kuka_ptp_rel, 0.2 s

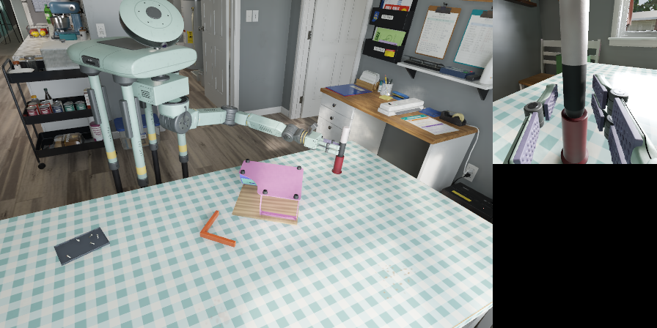R joints -90 77 91 89 129 -1 -26, 866 387 127, 100 0 0, 0 -100 -1, 44. Torso joints 565. Base. Camera 1198 -884 777, -47 71 -52, 83 56 3

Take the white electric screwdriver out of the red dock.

PTP_REL {A1 2.05, A2 0.11, A3 -0.20, A4 -2.19, A5 -0.35, A6 -0.30, A7 0.21}
